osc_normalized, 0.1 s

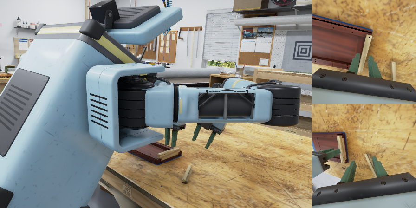R 495 -140 125, 0 33 -94, 29 -90 -32, 46. L 487 13 73, 1 0 -100, 7 -100 0, 24. Base. Camera -303 -718 447, 67 71 -19, 73 -68 6

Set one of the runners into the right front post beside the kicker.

[-0.070, -0.007, -0.068, -0.132, -0.021, 0.084, 0.16, 0.001, 0.043, 0.042, 0.000, 0.000, 0.000, 0.56, 0.000, 0.000, 0.000]
